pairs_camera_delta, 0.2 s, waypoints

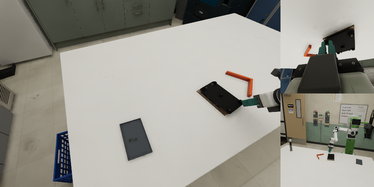R 472 40 544, -9 22 97, -98 16 -13, 11. Base. Head -25 52. Camera 508, 0 -62 -79

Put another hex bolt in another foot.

position x=+0 y=-1 z=-1 rotation rx=+0.0 ry=+0.6 rz=+0.8 | base forward=+0 left=+0 turn_left=+0.0 | head pan=+0.1 tilt=+0.0
